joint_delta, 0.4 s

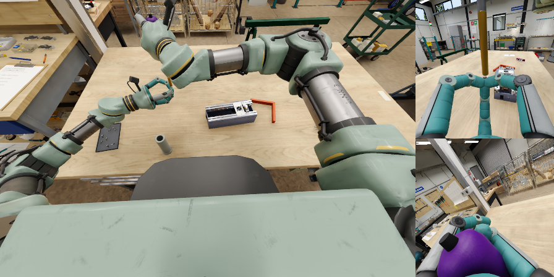R joints 91 8 -92 107 22 -82 -92, 600 162 382, 87 50 1, 24 -40 -88, 12, tips 0 3 136, -13 -8 58, 20 -14 86. L joints 38 50 -51 100 -37 32 -163, 543 115 193, 40 -92 2, -82 -35 45, 0, tips 0 8 132, 7 -4 132, -6 -4 131. Torso joints 323. Base. Camera 92 -1 580, 49 -3 -87, -5 -100 0

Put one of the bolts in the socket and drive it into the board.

R492500492491487511501488t500503498i528520463m459514436 Lt500498499i496502497m503501498 B500500500
